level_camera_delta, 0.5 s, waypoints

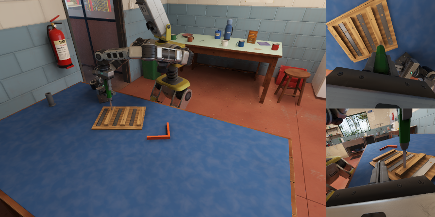R -362 638 1174, 81 5 -58, -58 0 -81, 2. L -358 536 1065, 0 100 -1, -81 1 58, 28. Base. Camera 734, 0 55 84, 100 1 0

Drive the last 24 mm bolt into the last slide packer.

R500500500500500500498 L500506500500500500472
